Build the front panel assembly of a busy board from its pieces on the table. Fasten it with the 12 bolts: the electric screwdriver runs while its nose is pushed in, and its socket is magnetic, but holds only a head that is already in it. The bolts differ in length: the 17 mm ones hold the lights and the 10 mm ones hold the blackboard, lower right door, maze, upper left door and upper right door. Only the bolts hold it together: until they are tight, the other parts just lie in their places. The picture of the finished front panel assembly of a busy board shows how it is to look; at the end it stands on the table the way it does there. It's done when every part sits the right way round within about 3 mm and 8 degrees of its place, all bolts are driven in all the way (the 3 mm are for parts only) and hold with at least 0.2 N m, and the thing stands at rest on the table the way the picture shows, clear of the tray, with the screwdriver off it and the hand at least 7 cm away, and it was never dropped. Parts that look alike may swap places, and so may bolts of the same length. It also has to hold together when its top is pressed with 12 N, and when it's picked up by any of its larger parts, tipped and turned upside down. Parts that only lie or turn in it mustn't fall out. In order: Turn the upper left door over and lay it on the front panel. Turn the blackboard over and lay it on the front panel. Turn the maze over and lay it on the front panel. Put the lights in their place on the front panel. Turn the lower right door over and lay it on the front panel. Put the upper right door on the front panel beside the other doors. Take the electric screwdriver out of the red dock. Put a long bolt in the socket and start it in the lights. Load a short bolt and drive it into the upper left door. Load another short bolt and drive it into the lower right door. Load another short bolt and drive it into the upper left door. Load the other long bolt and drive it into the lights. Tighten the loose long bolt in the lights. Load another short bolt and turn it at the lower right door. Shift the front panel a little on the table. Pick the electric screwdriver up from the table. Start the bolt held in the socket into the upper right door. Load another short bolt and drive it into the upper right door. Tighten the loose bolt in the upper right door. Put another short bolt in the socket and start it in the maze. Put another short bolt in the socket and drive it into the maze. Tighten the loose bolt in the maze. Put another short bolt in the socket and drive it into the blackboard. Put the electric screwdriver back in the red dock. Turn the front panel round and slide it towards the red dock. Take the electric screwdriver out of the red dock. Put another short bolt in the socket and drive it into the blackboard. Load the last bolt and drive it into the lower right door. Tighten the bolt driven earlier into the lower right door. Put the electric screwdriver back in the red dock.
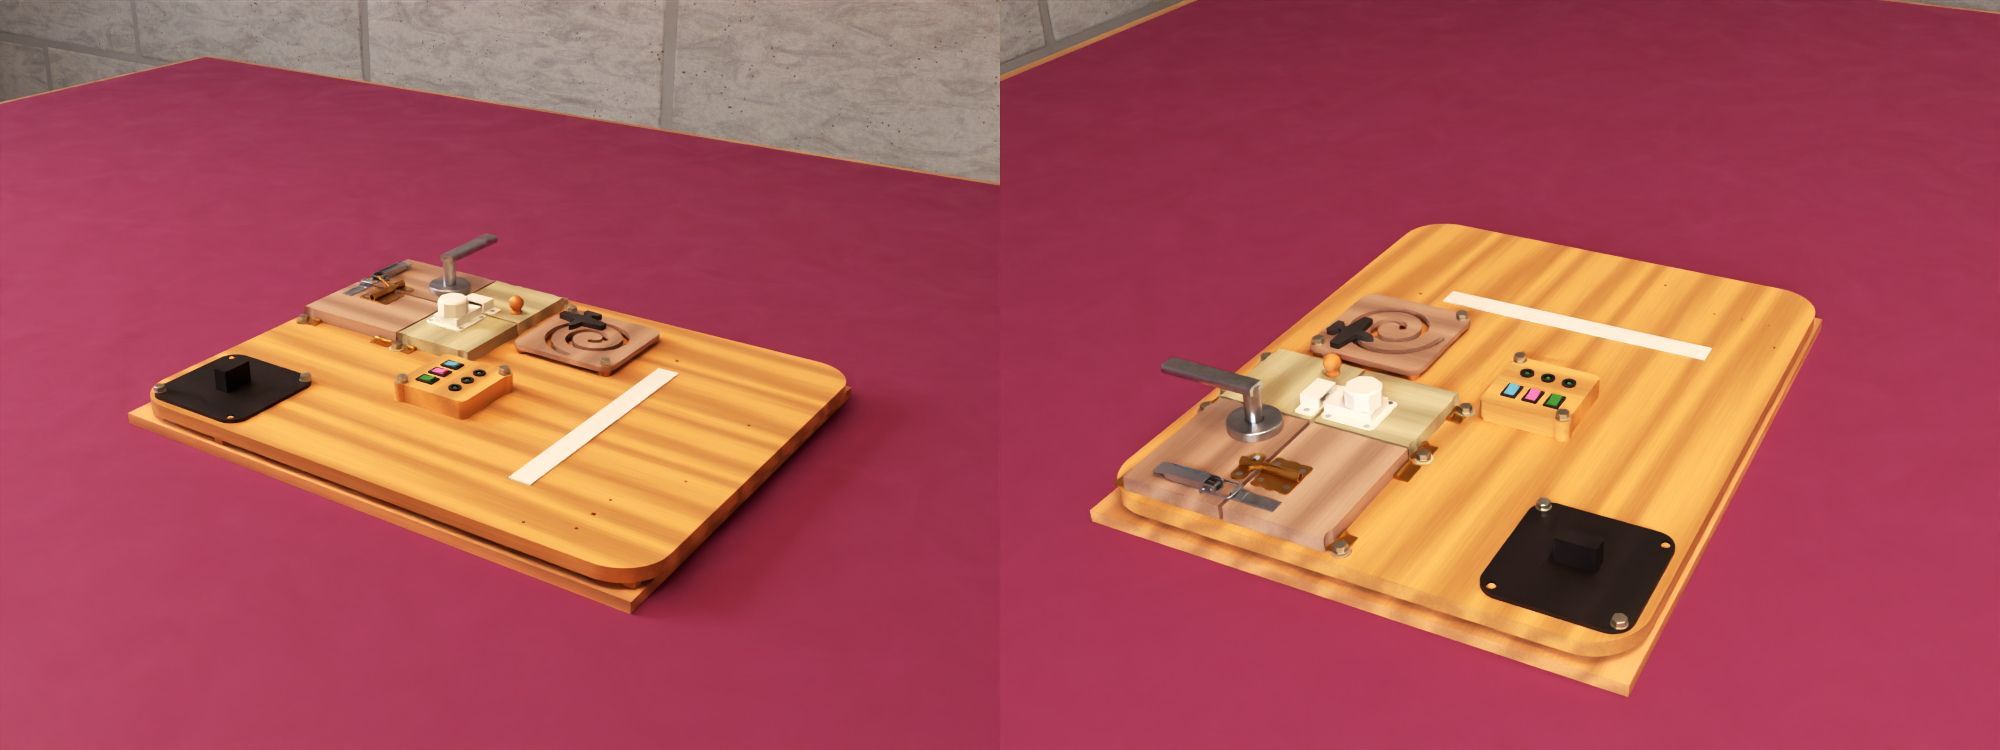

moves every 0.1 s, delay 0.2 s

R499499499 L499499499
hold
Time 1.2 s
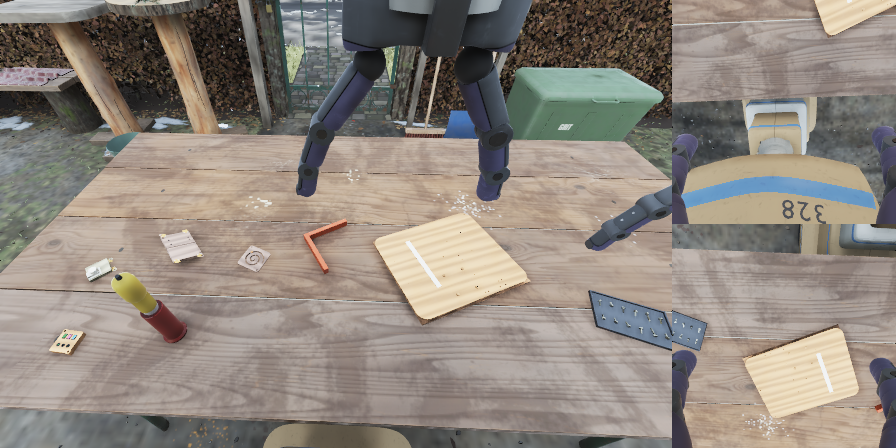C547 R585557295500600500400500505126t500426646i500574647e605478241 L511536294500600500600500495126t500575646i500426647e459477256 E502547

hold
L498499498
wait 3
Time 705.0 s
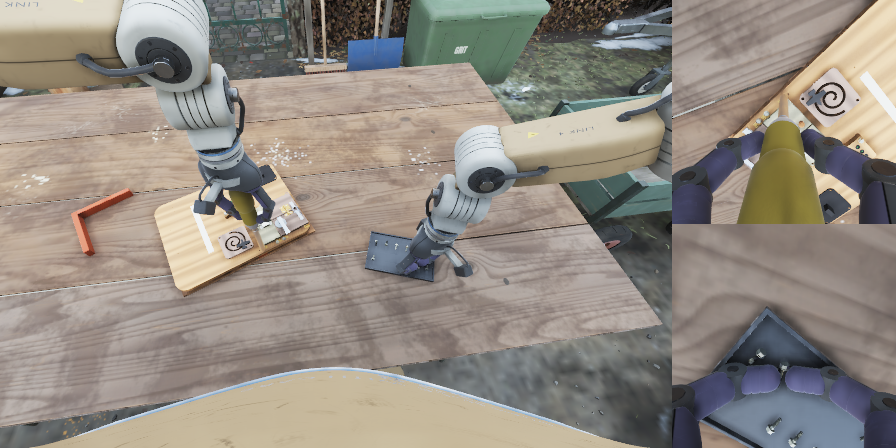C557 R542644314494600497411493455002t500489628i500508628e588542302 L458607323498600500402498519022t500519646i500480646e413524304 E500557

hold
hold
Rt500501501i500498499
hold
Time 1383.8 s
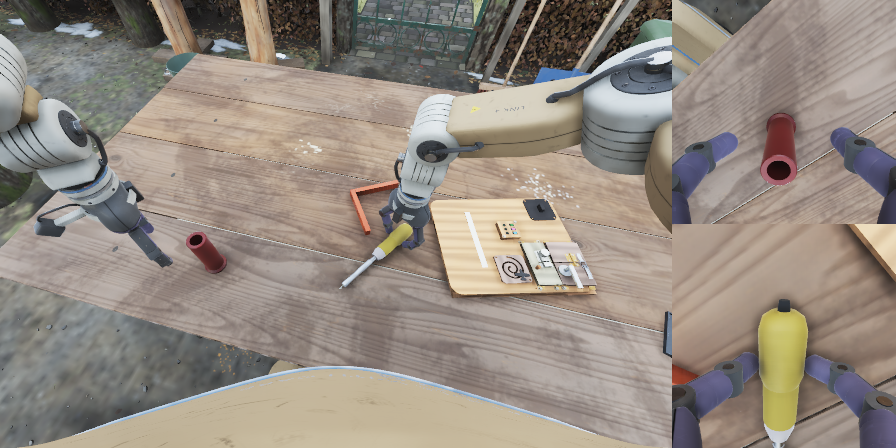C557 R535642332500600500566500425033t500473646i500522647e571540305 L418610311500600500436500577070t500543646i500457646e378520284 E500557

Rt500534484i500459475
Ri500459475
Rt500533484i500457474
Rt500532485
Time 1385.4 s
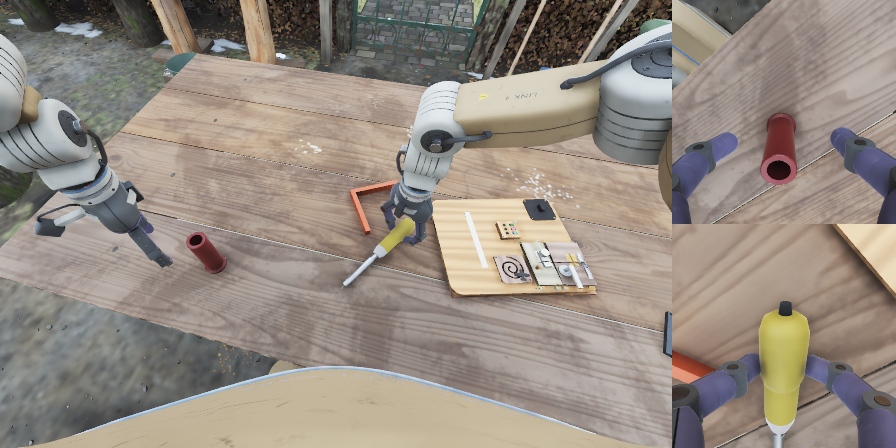C557 R535636332500600500566500425027t500477645i500521646e572537305 L418610311500600500436500577070t500543646i500457646e378520284 E500557

R503460496499507500500
R504468496500513500500
R506475494499518500500
R508480493499523500500
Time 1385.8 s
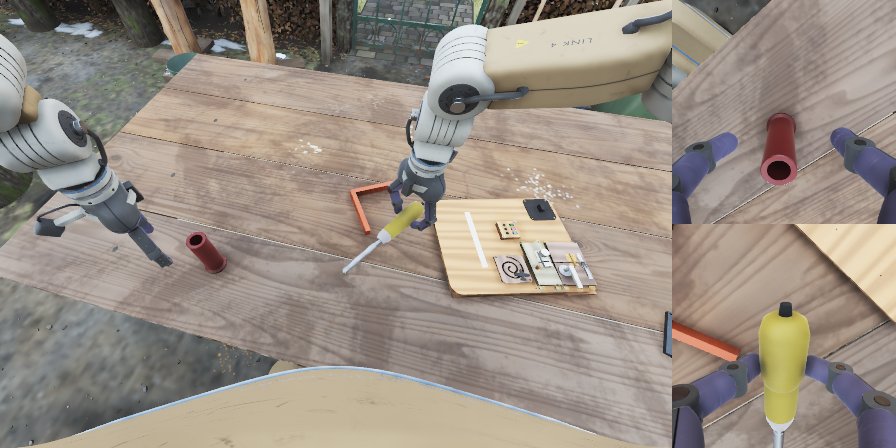C557 R535621331500600500562500422027t500477645i500521646e576526304 L418610311500600500436500577070t500543646i500457646e378520284 E500557

R510484492499525500500e509491497
R510485492500526500500e508487496
R509485492500526500500
R509484491499527501500e509489496
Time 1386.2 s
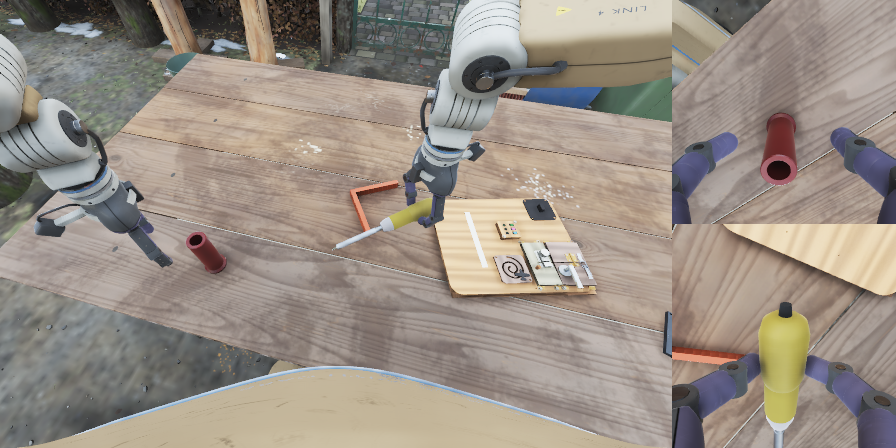C557 R538611329500600500530500404027t500477645i500521646e580522302 L418610311500600500436500577070t500543646i500457646e378520284 E500557

R509485491499527501500e508486495
R509485492500526500500
R509485492500526500500e507488494
R509484492500526500500
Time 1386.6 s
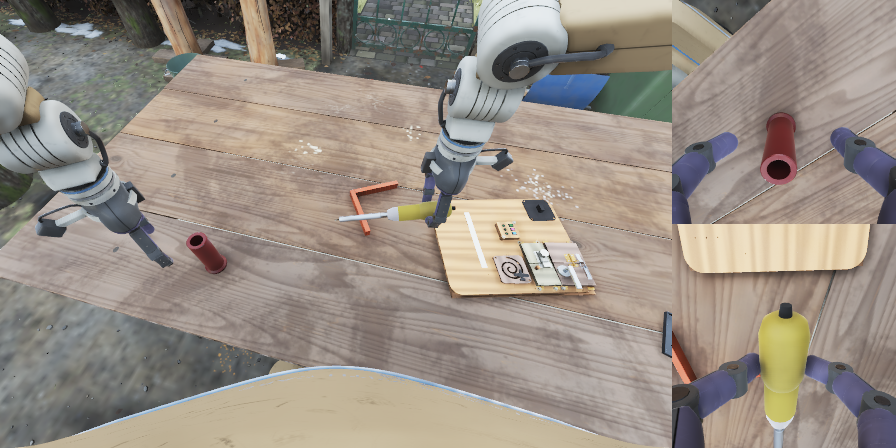C557 R541607326500600500495500400027t500477645i500521646e585516300 L418611312500600500436500577070t500543646i500457646e378520284 E500557

R509484492499526500500e508490494
R508484492499526501500e507489494
R508485492500525501500e507487493
R508487492500524500500
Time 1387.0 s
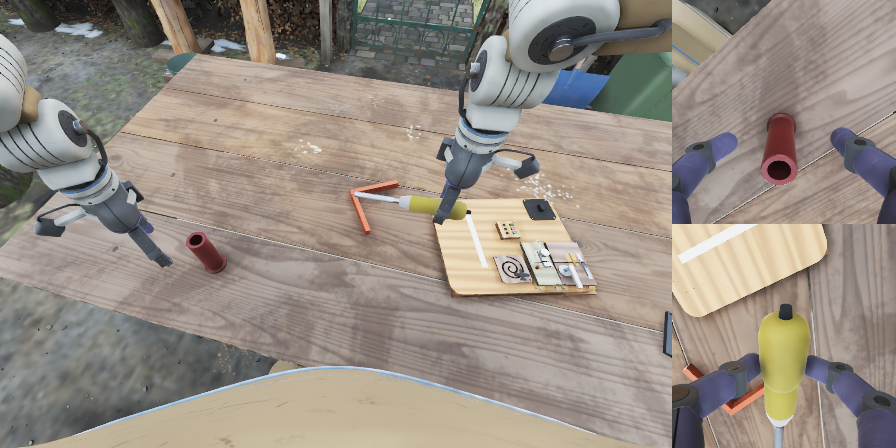C557 R545600323500600500453500412027t500477645i500521646e589511298 L418610311500600500436500577070t500543646i500457646e378520284 E500557

R508488493500521500500
R506491495500514500500e503494495
R504493497500509500500
hold
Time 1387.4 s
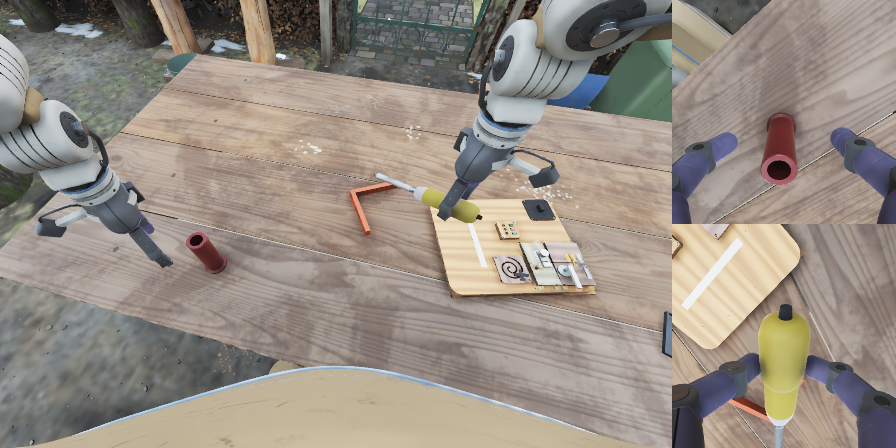C557 R548595320500600500427501432027t500477645i500521646e592507295 L418611312500600500436500577070t500543646i500457646e378520284 E500557

hold
hold
hold
hold
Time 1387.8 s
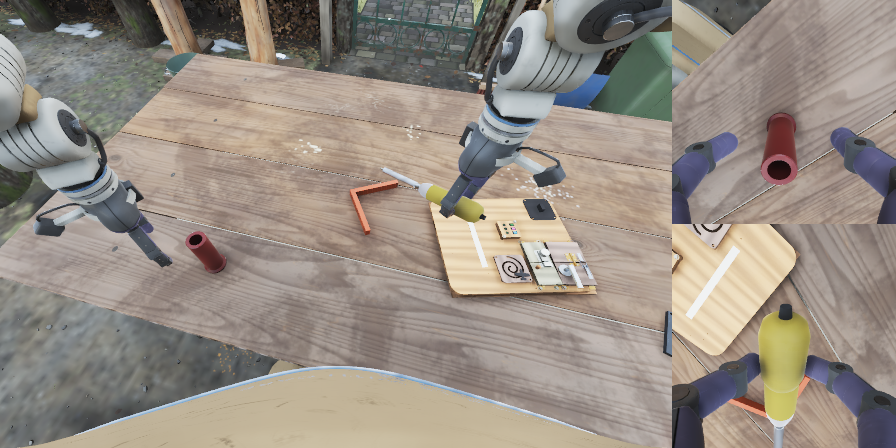C557 R549594320501600500423501436027t500477645i500521646e593505294 L418610311500600500436500577070t500543646i500457646e378520284 E500557

hold
B500500492
B500500477
B500500460
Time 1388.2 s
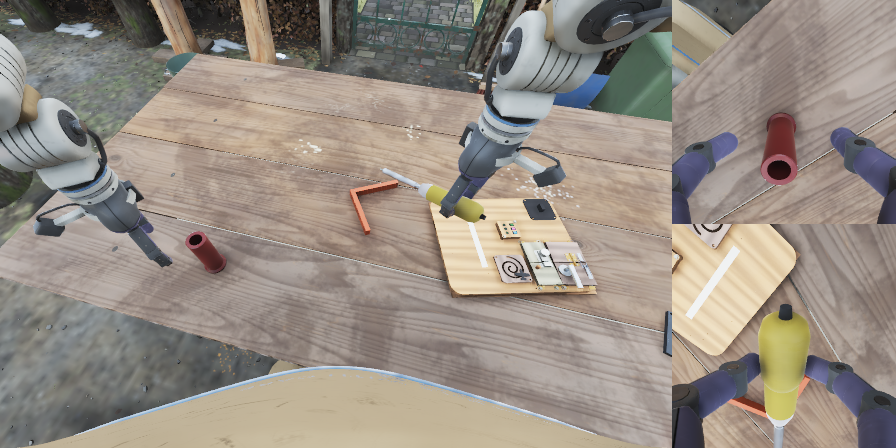C557 R549594320501600500423501436027t500477645i500521646e593505294 L418610311500600500436500577070t500543646i500457646e378520284 E500557

B500500446
B500500441
B500500442
B500500450
